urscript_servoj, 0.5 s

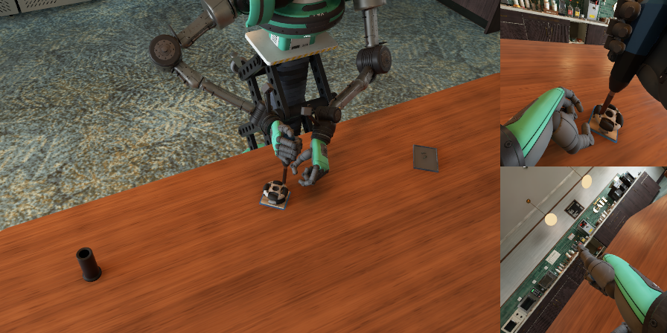R joints 12 70 -49 121 115 54 29, 501 -244 984, 79 61 6, 60 -79 10, 0, tips 65 95 80, 22 46 78, 5 44 76, -11 41 74, -29 52 77. L joints 37 0 -67 77 7 -38 86, 458 -246 810, -4 -71 -71, -100 6 0, 13, tips 18 -27 106, 18 -67 108, 6 -44 74, -10 -40 66, -21 -39 60. Torso joints 280. Base. Camera 1253 -804 1810, -63 32 -70, 44 90 2
servoj([0.2115, 1.2234, -0.8465, 2.1042, 2.0049, 0.9485, 0.5041]) # right
rq_move(255) # right
set_thumb([0.065, 0.095, 0.080]) # right
set_index([0.022, 0.046, 0.078]) # right
set_middle([0.005, 0.044, 0.076]) # right
set_ring([-0.011, 0.041, 0.074]) # right
set_little([-0.029, 0.052, 0.077]) # right
servoj([0.6530, 0.0012, -1.1628, 1.3356, 0.1237, -0.6671, 1.5058]) # left
rq_move(220) # left
set_thumb([0.018, -0.027, 0.106]) # left
set_index([0.018, -0.067, 0.108]) # left
set_middle([0.006, -0.044, 0.074]) # left
set_ring([-0.010, -0.040, 0.066]) # left
set_little([-0.021, -0.039, 0.060]) # left
set_torso([0.280])
set_base([0.000, 0.000, 0.0000])

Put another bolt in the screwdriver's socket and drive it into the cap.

servoj([0.2098, 1.2202, -0.8481, 2.1005, 2.0009, 0.9495, 0.5105]) # right
set_thumb([0.064, 0.096, 0.080]) # right
set_index([0.022, 0.046, 0.075]) # right
set_middle([0.005, 0.045, 0.073]) # right
set_ring([-0.011, 0.042, 0.071]) # right
set_little([-0.029, 0.051, 0.077]) # right
servoj([0.6536, 0.0009, -1.1630, 1.3348, 0.1246, -0.6669, 1.5053]) # left
set_index([0.018, -0.066, 0.108]) # left
